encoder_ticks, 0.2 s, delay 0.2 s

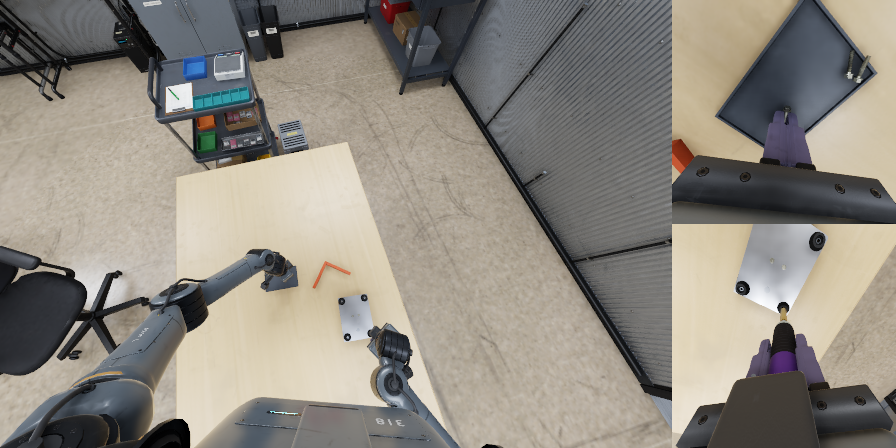R joints -34 17 -41 119 56 -77 -62, 142 -144 213, 0 0 -100, 76 -65 0, 29. L joints 28 24 -77 48 -37 -26 48, 362 241 15, 0 0 -100, 71 70 0, 3. Torso joints 708. Base. Camera 216 4 1055, 36 2 -93, 7 -100 0
1660,2244,1577,3404,2688,1170,1339,29,2368,2323,1175,2595,1627,1753,2598,3,708,0,0,2048

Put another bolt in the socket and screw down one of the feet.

1652,2243,1582,3406,2684,1176,1338,0,2368,2322,1174,2593,1629,1755,2597,0,708,0,0,2048
